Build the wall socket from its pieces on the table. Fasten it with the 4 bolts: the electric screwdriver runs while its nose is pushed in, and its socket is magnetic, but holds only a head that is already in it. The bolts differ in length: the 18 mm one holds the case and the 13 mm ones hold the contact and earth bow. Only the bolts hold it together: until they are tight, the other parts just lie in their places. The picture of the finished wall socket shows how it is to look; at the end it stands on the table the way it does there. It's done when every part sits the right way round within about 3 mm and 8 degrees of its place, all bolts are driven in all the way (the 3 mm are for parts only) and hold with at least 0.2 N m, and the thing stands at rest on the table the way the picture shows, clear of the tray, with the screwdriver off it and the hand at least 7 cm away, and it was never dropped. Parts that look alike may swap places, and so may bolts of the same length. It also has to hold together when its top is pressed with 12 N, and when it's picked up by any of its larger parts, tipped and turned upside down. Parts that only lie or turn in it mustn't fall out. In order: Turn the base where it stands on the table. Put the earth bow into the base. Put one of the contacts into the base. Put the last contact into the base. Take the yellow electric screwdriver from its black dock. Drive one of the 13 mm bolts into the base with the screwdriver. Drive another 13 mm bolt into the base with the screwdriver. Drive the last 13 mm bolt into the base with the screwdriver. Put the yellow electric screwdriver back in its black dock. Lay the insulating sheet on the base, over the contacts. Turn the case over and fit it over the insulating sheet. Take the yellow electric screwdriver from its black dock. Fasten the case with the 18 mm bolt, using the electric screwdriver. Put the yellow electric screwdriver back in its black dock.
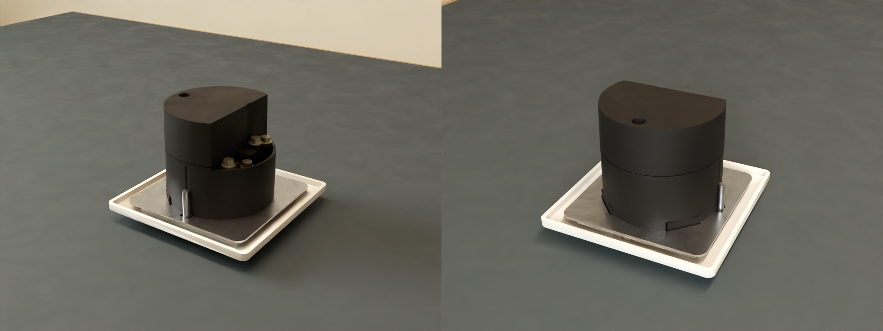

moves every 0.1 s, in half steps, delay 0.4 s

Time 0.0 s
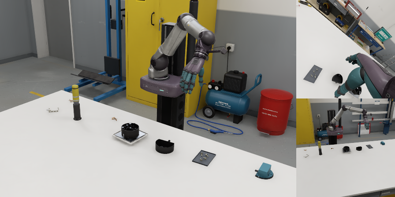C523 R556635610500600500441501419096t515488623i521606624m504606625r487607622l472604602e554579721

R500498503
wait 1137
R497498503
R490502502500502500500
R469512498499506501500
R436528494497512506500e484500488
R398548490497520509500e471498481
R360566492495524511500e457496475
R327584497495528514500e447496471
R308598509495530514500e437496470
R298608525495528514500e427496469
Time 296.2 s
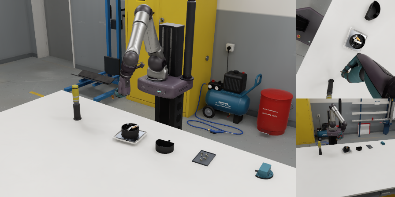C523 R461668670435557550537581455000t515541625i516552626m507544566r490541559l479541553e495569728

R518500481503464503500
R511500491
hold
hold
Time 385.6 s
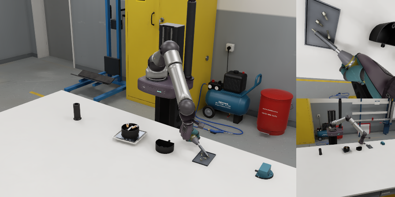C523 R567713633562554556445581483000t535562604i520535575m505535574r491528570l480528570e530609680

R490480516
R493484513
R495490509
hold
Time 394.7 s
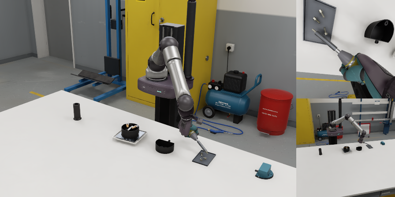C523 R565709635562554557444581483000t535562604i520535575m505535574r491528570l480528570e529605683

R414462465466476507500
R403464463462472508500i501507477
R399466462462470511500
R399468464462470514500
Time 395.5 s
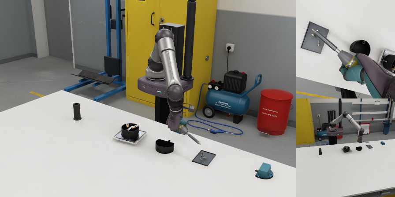C523 R546700627550570551447572455000t535562604i520535574m505535574r491528570l480528570e523595689

R406470477468466519500
R408470478471464519500r499514478
R410468481472464521500
R412470482472464521500
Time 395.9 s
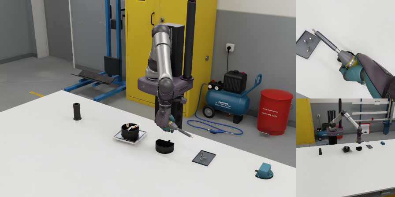C523 R532696622537581545451559435000t535562604i520535574m505535574r491528570l480528570e518589693

R416470484472464523500
R418472488472464523500
R421470491474464525500i500507477
R425470495477464525500r498514479
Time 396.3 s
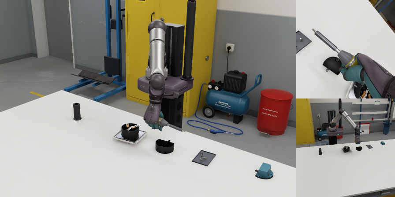C523 R514692617518592535462540416000t535562604i520535574m505535574r492528570l480528570e513585698

R428470495477464525500
R432472496478464526500
R433472497478464526500l498513475
R436472500481464526500
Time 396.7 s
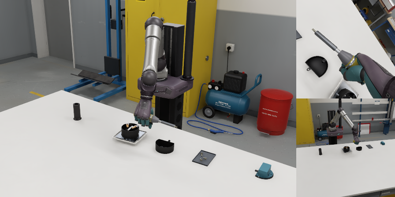C523 R501689614502597525475525406000t535562604i520535574m505535574r492528570l480528570e509582702

R439472503481464526500t498511493
R444474504481464526500
R446474507479464527500i501507477
R451476508481464529500
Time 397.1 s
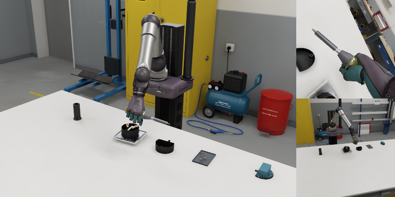C523 R489685612485598511492510401000t535562604i519535574m505535574r491528570l480528569e505579706

R454474508481464529500
R456476511482464527500
R459476514482466527500
R464476515482466527500
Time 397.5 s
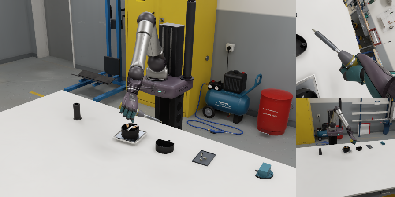C523 R477680612468594494514499401000t535562604i519535574m505535574r491528570l480527569e499577711

R468476516482466530500
R474476519482464530500
R476476522482466530500
R481478523482466527500e454500537
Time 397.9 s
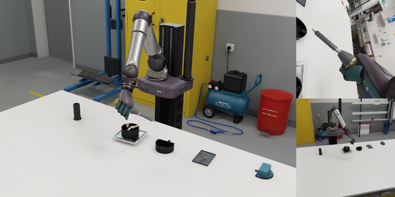C523 R469677612455586477535493406000t535562604i519535574m505534574r492528570l480527569e493576716

R485478524482466527500
R488480527481466529500
R494478530481466529500
R498478531481466529500t499511493
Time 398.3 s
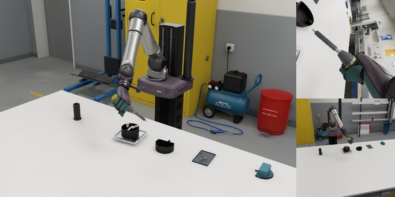C523 R464673614447575459553492416000t535562604i519535574m505534574r492528569l480527569e487575721

R504478534481466529500i502507478m501509476r497514480
R507478537481468529500
R509478539478468529500
R512478542478468529500m500509476
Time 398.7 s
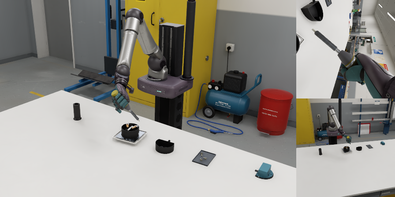C523 R462669616445562444568493427000t535562604i519535574m505534574r492528569l480527569e483574727

R515480545478468529500l497513476
R520478546477468527500
R521478548475470526500r498514481
R524480550475470526500
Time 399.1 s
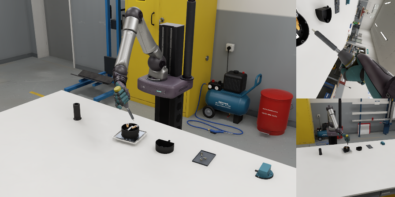C523 R463665621449543426582500443000t536562604i520535574m506534574r491528569l480527569e482573730

R522488549478474523500i501507478
R521500545481478520500l498513476
R516512532485484513500
R512522522489488509500r498515481
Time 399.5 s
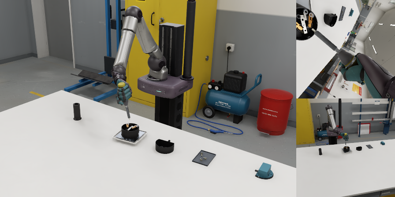C523 R466661628457525413590507458000t536562604i520535574m506534574r491528569l480527569e481573734

R506526514
R503522508
R502514504
R501506501503500500500
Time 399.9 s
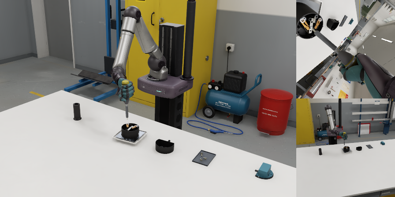C523 R469660635467509406594514469000t536562604i520535574m506534574r491528569l480527569e479573735

Rm499509476r498515482
hold
R500498503
hold
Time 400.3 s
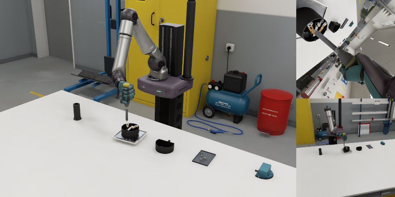C523 R470663636470505405594515471000t536562604i520535574m506534574r491528569l480527569e475576733

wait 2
Rm500509476
hold
R501498501503500500500
hold
Rl498513477
